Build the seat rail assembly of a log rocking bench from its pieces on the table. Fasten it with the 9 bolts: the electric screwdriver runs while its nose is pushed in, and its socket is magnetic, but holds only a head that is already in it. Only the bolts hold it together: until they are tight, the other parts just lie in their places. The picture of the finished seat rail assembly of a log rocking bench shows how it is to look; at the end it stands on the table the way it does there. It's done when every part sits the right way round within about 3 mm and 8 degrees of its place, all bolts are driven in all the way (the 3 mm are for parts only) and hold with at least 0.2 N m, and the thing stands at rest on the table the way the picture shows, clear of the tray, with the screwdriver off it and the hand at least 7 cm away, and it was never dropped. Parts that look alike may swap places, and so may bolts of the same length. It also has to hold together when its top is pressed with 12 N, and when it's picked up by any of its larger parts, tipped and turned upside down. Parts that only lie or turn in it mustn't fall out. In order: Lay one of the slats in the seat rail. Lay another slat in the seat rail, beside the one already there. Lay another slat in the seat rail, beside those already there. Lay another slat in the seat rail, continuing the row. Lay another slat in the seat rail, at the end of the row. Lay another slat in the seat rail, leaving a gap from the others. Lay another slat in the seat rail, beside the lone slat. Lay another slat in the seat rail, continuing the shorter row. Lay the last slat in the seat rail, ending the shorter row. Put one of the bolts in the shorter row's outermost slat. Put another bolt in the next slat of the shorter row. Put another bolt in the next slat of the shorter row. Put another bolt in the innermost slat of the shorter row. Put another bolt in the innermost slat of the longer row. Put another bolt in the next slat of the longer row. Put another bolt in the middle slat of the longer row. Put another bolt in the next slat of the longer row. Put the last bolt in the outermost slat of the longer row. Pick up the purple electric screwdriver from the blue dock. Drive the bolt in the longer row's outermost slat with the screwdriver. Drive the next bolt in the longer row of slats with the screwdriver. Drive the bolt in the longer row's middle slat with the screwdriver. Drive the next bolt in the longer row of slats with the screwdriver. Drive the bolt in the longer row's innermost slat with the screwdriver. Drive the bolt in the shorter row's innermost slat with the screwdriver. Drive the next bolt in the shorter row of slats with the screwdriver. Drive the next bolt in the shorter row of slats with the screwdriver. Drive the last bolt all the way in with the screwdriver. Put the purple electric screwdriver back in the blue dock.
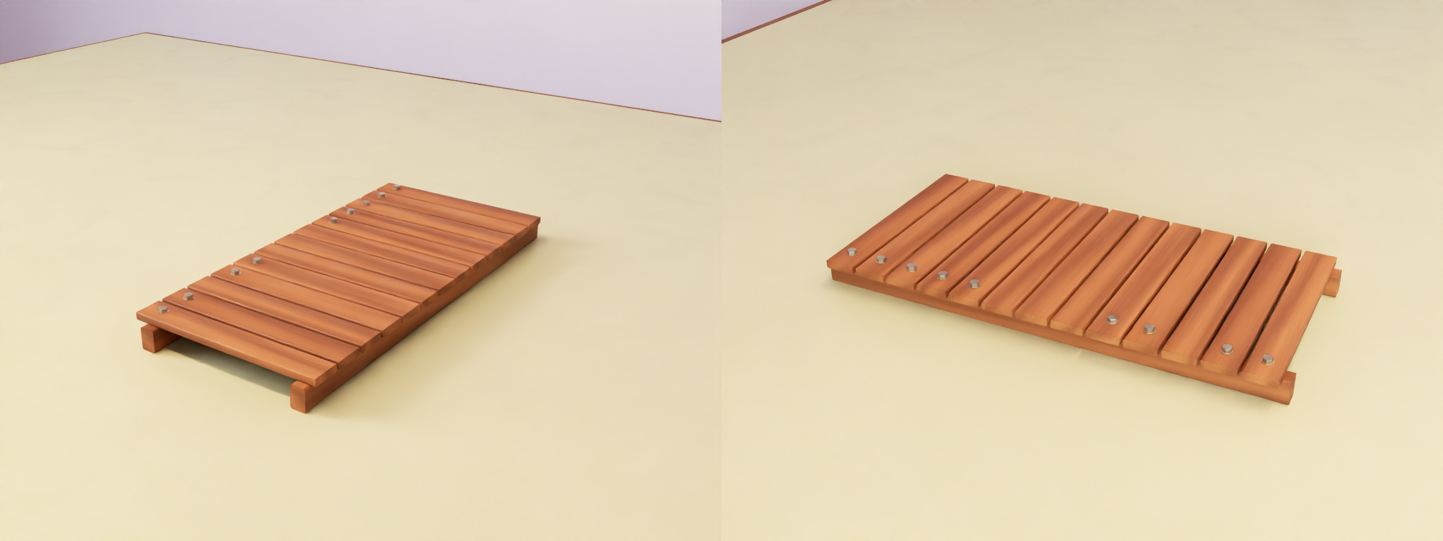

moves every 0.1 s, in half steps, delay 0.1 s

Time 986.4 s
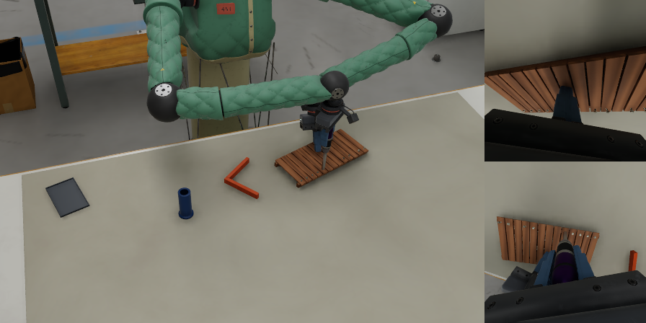C542 R569799606500600500445500417029e444754603 L567828629506590458599500514000e670746710

hold
hold
R499506501
hold
hold
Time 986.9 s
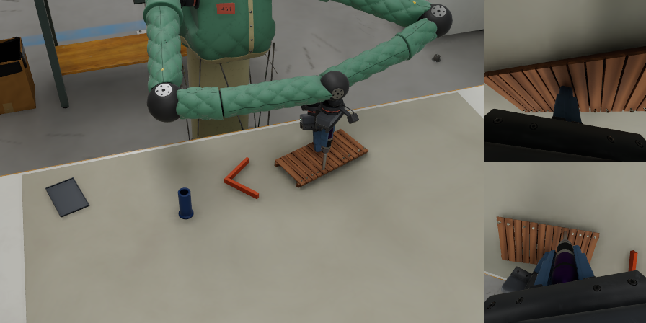C542 R569799606500600500444500417029e444754603 L567828629506591458599500514000e670746710

R499508501
hold
hold
hold
hold
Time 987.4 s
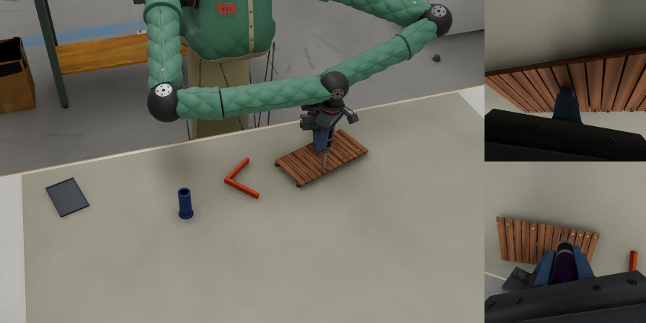C542 R569799606500600500444500417029e444754603 L567828629506591458599500514000e670746710

hold
hold
hold
R499506501
R499508501
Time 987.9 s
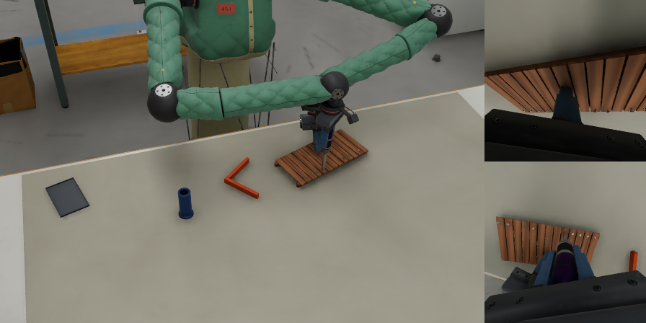C542 R569799606500600500444500417029e444754603 L567828629506591458599500514000e670746710

hold
hold
hold
hold
hold
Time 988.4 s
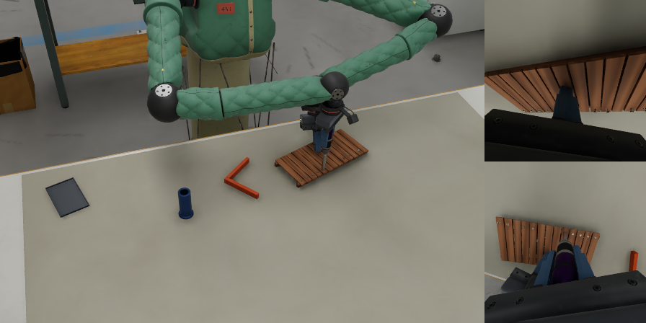C542 R569800606499600500445500417029e444754603 L567828629506591458599500514000e670746710

hold
hold
hold
hold
hold
